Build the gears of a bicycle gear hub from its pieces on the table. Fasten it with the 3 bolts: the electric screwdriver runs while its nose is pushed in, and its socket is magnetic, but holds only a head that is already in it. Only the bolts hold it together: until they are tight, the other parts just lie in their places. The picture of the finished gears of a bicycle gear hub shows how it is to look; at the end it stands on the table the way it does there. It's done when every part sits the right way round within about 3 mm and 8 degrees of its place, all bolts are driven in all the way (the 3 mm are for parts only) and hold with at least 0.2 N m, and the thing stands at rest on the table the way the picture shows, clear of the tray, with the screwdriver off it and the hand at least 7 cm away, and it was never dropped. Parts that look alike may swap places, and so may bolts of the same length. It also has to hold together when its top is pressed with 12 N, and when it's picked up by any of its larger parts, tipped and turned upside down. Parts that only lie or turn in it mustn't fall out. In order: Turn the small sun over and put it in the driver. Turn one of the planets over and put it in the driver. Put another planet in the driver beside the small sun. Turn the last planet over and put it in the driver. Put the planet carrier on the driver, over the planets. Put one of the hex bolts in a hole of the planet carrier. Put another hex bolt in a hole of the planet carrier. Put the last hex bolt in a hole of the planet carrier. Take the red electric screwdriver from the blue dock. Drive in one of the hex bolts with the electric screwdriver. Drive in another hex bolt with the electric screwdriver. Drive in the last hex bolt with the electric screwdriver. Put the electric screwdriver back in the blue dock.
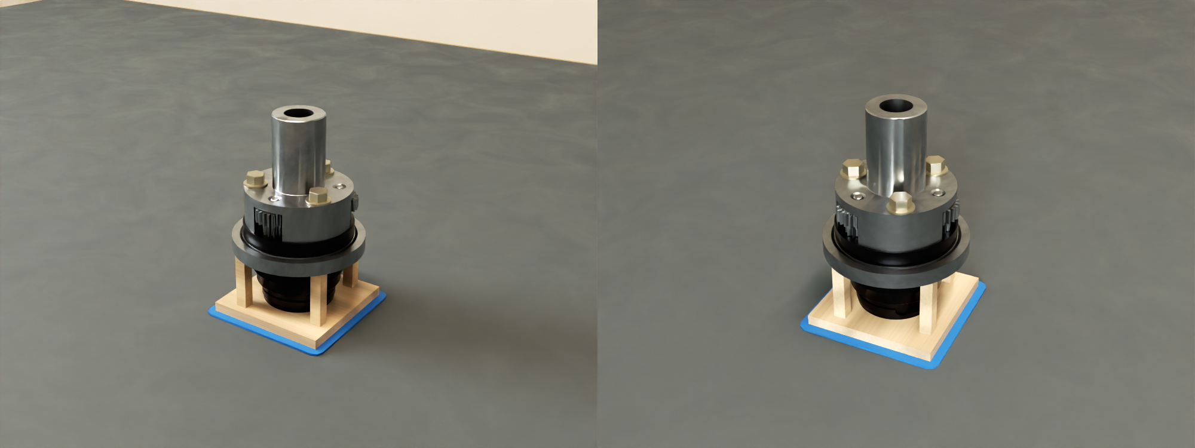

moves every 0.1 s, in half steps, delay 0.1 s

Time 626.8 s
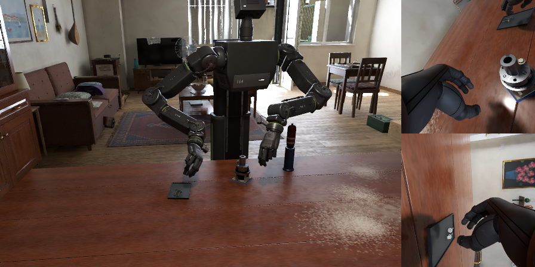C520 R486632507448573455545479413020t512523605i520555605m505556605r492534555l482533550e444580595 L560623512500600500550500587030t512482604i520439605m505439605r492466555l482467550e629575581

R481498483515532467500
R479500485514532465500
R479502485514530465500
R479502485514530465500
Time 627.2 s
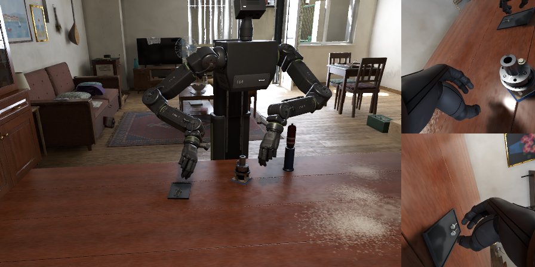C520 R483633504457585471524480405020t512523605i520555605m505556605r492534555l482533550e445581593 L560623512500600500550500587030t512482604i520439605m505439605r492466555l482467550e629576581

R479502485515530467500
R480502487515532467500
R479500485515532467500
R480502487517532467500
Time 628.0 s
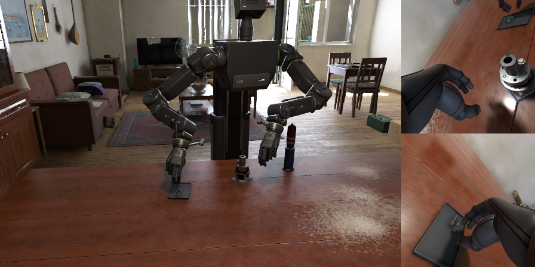C520 R477635500488599497484495401020t512523605i520555605m505556605r492534555l482533550e446581589 L560623512500600500550500587030t512482604i520439605m505439605r492466555l482467550e629575581

R485500492508520478500
R489498496508514485500
R494498499505508491500
hold
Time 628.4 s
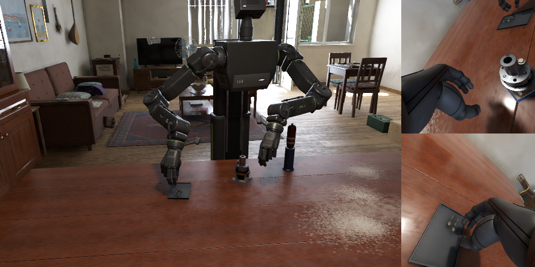C520 R474635498500600504473504404020t512523605i520555605m505556605r492534555l482533550e447581588 L560623512500600500550500587030t512482604i520439605m505439605r492466555l482467550e629575581

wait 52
R502498502
R504500499
R509504494
R514508489
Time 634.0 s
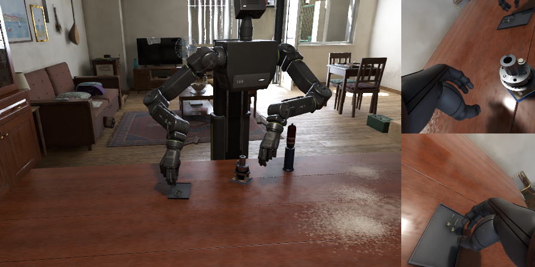C520 R474635498501600504472504404020t512523605i520555605m505556605r492534555l482533550e447582587 L560623512500600500550500587030t512482604i520439605m505439605r492466555l482467550e629575581

R520512486498498500500
R524516484
R526518483
R522520486
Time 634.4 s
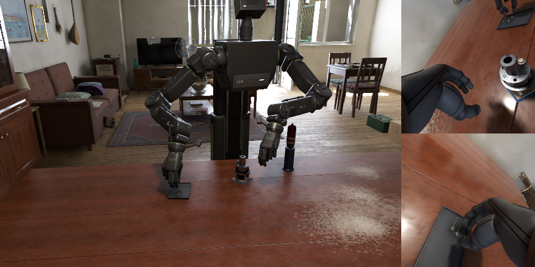C520 R477637496501600503473504404020t512523605i520555605m505556605r492534555l482533550e450584585 L560623512500600500550500587030t512482604i520439605m505439605r492466555l482467550e629575581

R516516489
R509512494
R504508499
hold
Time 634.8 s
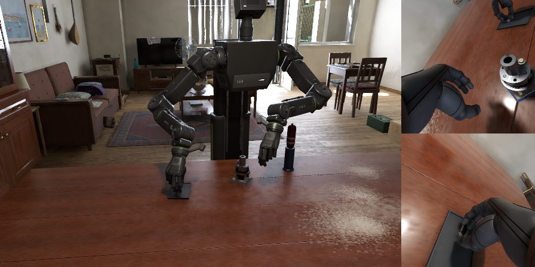C520 R480640494501600503473503404020t512523605i520555605m505556605r492534555l482533550e453586583 L560623512500600500550500587030t512482604i520439605m505439605r492466555l482467550e629575581

hold
hold
R500498502
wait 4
R500498502500498502500
R501500504
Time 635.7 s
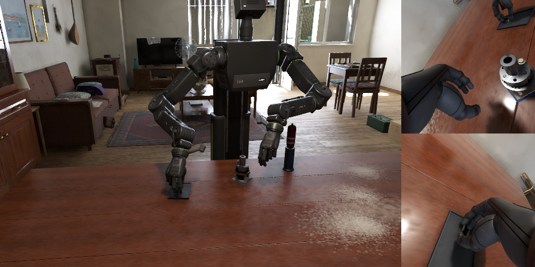C520 R480641493501600503473503404020t512523605i520555605m505556605r492534555l482533550e453587583 L560623512500600500550500587030t512482604i520439605m505439605r492466555l482467550e629575581

hold
hold
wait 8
R501502504
R503506504
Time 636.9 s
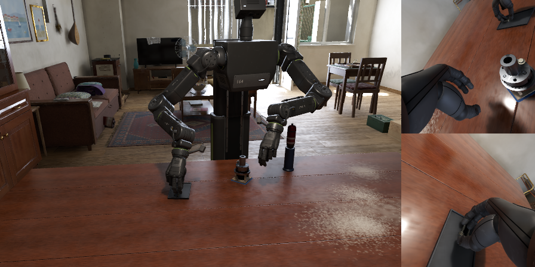C520 R480642494500600503474503403020t512523605i520555605m505556605r492534555l482533550e453587583 L560623512500600500550500587030t512482604i520439605m505439605r492466555l482467550e629575581

R501510504
R502510502
R504506501
R506502501
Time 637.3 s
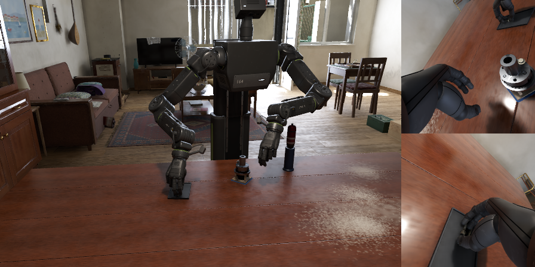C520 R480643494500600503474503403020t512523605i520555605m505556605r492534555l482533550e454587583 L560623512500600500550500587030t512482604i520439605m505439605r492466555l482467550e629575581

R510498500
R512498500i500501500
R512498498
R510498500
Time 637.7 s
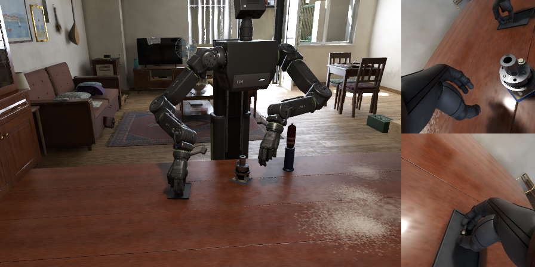C520 R481643493500600503474503403020t512523605i520555605m505556605r492534555l482533550e455588583 L560623512500600500550500587030t512482604i520439605m505439605r492466555l482467550e629575581

hold
hold
R503496504
R500492502i499500500
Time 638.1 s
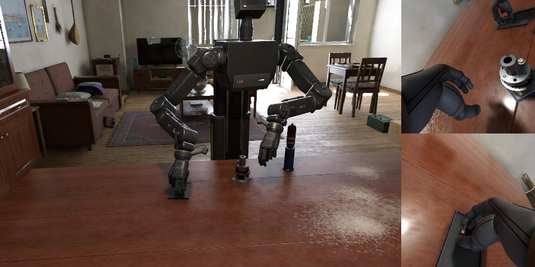C520 R482643493500600503474503403020t512523605i520556605m505556605r492534555l482533550e455588583 L560623512500600500550500587030t512482604i520439605m505439605r492466555l482467550e629575581

R498484502
R495476505
R488468512
R483464517t501503500i501497500m500497500
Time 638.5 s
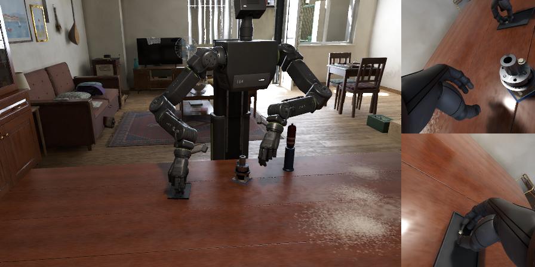C520 R482641494500600503474503403020t512523605i519556605m505556605r492534555l482533550e455588583 L560623512500600500550500587030t512482604i520439605m505439605r492466555l482467550e629575581

R479464520t501507498i500497499m500497499l500500499
R479470520t502517495i499493498m500493497r500500498l500500498
R484480515t503524490i498489496m500489495l501500498
Rt502519492i499491497r500500497l501500498
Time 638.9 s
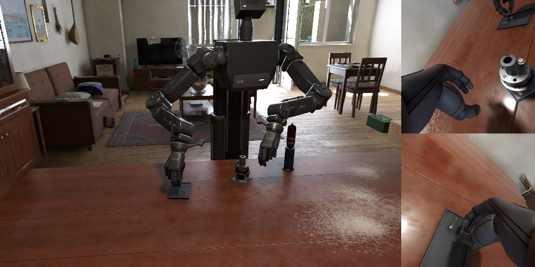C520 R478636496500600503474503403003t514534602i519550604m505550603r492534554l482533549e450584585 L560623512500600500550500587030t512482604i520439605m505439605r492466555l482467550e629575581

Rt501508497i500496499m500496499l501501498
Rt498484506i501505502m500507504r500500502l500500502
Rr500500502l500500501
Rl500500501
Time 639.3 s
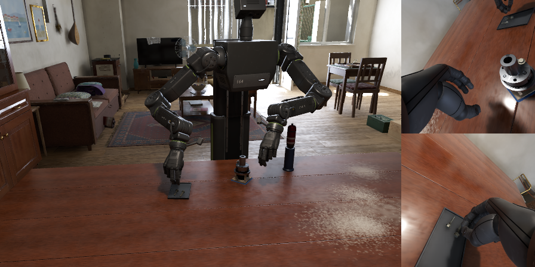C520 R477635497500600503474503403001t513535602i519550604m505549604r492534553l483533548e449583586 L560623512500600500550500587030t512482604i520439605m505439605r492466555l482467550e629575581

Rr500500502l500500501
hold
Rr500500501
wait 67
Rt500502500m500499500
R502498502t501503499
R506502499t501508498i500498500m500497499r500500499l500500499
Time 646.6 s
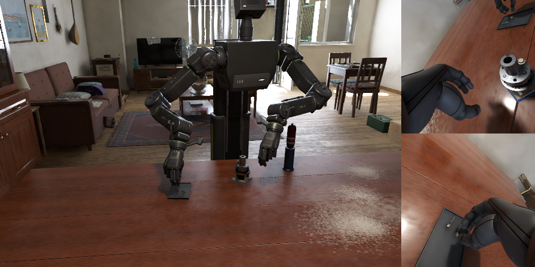C520 R477635497500600503474503403013t512527605i520553605m505552605r492534556l482533550e449583586 L560623512500600500550500587030t512482604i520439605m505439605r492466555l482467550e629575581

R511508496500502498500t500501500m500499500r500500499l500500501
R517514493500504498500r500500501
R521520492498506498500t500497501r500500501l500500501
R525522492498506500500
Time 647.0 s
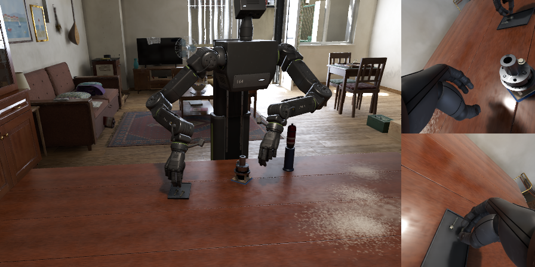C520 R479637496501600504473504404009t513529604i520551605m505551605r492534556l482533550e451585585 L560623512500600500550500587030t512482604i520439605m505439605r492466555l482467550e629575581

R523524494498506500500t500499500
R517520495
R512518498
R506512501
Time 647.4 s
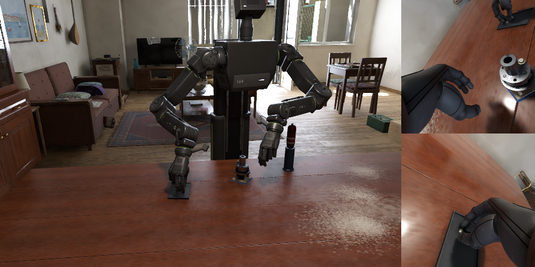C520 R482641494501600503470503405010t513528604i520551605m505551605r492534556l482533551e455588584 L560623512500600500550500587030t512482604i520439605m505439605r492466555l482467550e629575581

hold
R502502502
hold
hold
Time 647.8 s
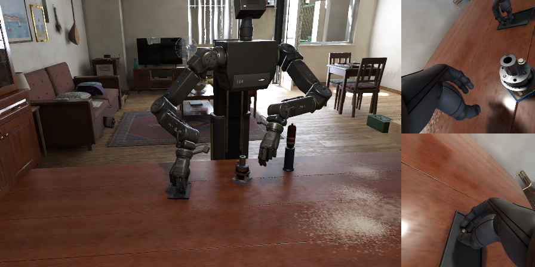C520 R483642494501600503470503405010t513528604i520551605m505551605r492534556l482533551e456589584 L560623512500600500550500587030t512482604i520439605m505439605r492466555l482467550e629575581

hold
hold
hold
hold
